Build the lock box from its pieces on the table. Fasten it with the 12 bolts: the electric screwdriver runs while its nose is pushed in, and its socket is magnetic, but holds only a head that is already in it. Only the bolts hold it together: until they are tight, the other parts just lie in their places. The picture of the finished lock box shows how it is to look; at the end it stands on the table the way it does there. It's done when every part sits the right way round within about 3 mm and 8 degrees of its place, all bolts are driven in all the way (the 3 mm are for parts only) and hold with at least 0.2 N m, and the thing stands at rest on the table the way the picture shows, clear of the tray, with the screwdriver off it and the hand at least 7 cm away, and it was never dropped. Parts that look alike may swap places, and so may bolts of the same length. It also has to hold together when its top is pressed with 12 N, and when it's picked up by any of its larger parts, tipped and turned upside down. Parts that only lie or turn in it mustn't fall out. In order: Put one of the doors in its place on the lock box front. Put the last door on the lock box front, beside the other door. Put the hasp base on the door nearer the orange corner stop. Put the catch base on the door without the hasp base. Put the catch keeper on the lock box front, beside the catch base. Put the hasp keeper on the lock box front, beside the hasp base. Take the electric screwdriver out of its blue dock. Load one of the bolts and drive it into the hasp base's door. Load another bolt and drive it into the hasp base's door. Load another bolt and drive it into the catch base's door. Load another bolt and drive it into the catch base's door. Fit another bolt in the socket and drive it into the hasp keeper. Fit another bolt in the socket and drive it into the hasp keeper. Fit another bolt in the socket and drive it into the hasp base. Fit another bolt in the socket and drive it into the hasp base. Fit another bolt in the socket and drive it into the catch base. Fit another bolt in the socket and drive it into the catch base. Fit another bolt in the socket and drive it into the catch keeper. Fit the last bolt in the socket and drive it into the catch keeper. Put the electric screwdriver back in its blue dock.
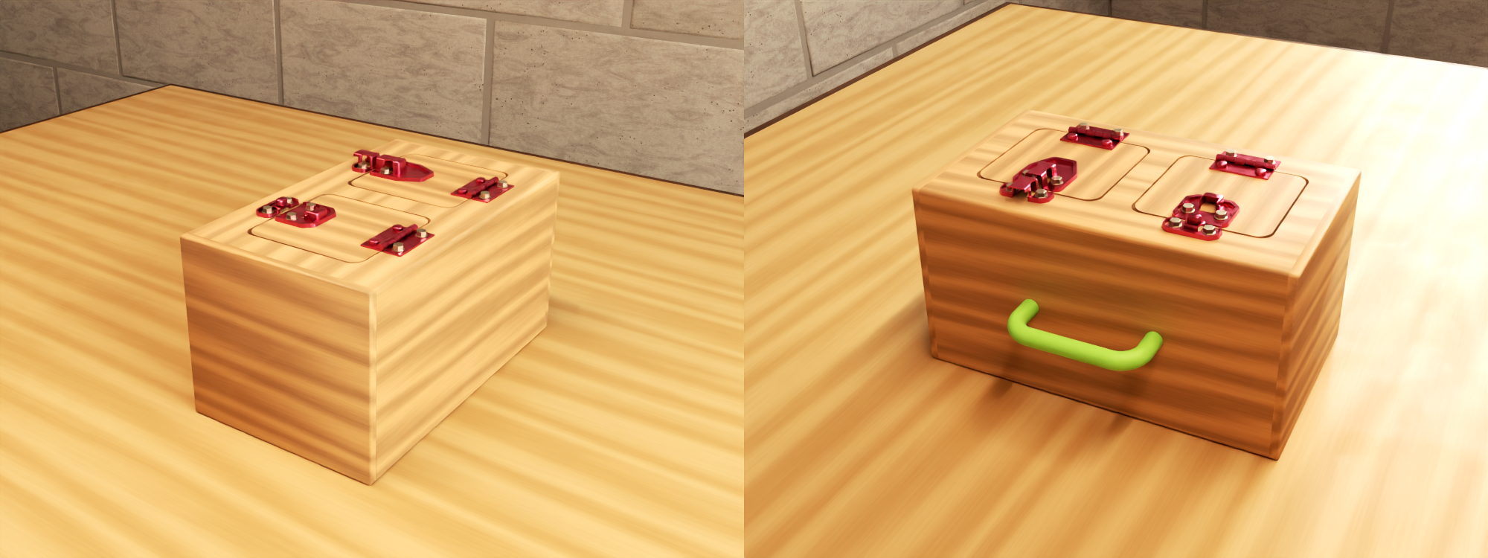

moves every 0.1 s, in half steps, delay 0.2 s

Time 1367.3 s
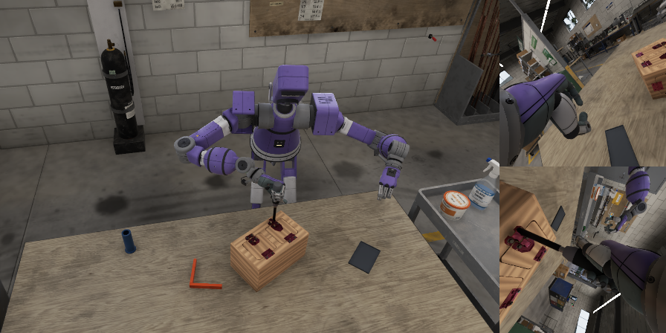C540 R539774512521532408597507524000t565596578i521530572m506527561r488524556e440759581 L642774525486594469539534586007t517469606i518437608m507457574r490460566e668772624

hold
hold
hold
hold
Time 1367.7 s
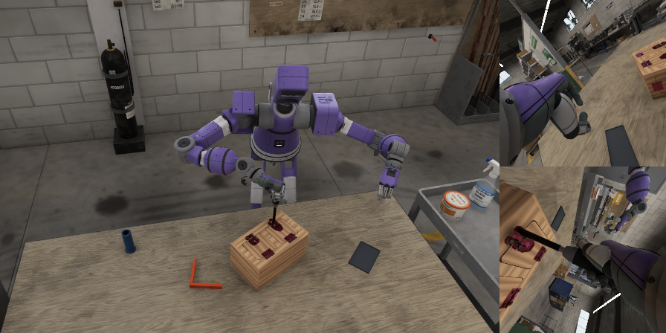C540 R539774512521532408597507524000t565596578i521530572m506527561r488524556e440759581 L642774525486594469539534586007t517469606i518437608m507457574r490460566e668772624

hold
hold
hold
hold
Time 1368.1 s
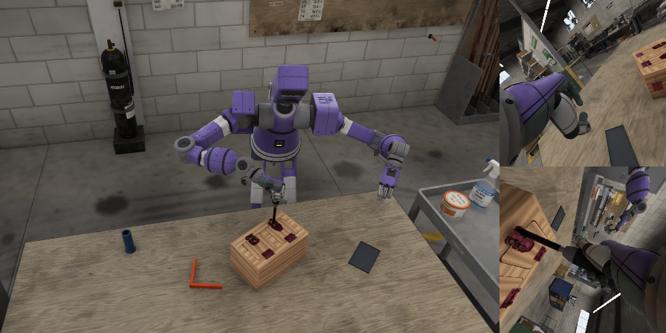C540 R539774512521532408597507524000t565596578i521530572m506527561r488524556e440759581 L642774525486594469539534586007t517469606i518437608m507457574r490460566e668772624

hold
hold
hold
hold
